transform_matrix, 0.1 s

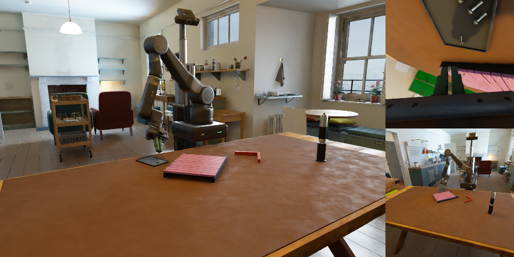R 299 -412 74, 74 -25 -62, -6 90 -43, 6. Base. Camera 1463 -921 415, -84 51 -19, 52 85 -1
matrix: -0.666 -0.059 0.744 0.299 -0.357 0.901 -0.248 -0.412 -0.656 -0.430 -0.620 0.074; gripper: 0.006
base: 0.000 0.000 0.000

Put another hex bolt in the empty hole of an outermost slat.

matrix: -0.606 -0.304 0.736 0.301 -0.604 0.778 -0.176 -0.400 -0.519 -0.551 -0.654 0.082; gripper: 0.000
